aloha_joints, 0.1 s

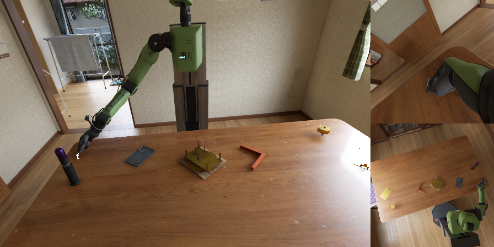R joints 3 40 67 -45 153, 495 -592 789, 84 -13 -53, -40 -81 -43, 0, tips 16 40 124, 17 53 125, 7 45 63, -10 43 56. Torso joints 735. Base. Camera 1291 115 1440, -85 -11 -51, -9 99 -6
[0.053, 0.695, 1.178, -0.780, 2.678, 0.00, 0.016, 0.040, 0.124, 0.017, 0.053, 0.125, 0.007, 0.045, 0.063, -0.010, 0.043, 0.056, 0.735, 0.000, 0.000, 0.000]

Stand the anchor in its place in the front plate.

[0.057, 0.691, 1.167, -0.772, 2.673, 0.00, 0.017, 0.049, 0.120, 0.018, 0.044, 0.122, 0.007, 0.045, 0.063, -0.010, 0.043, 0.056, 0.735, 0.000, 0.000, 0.000]
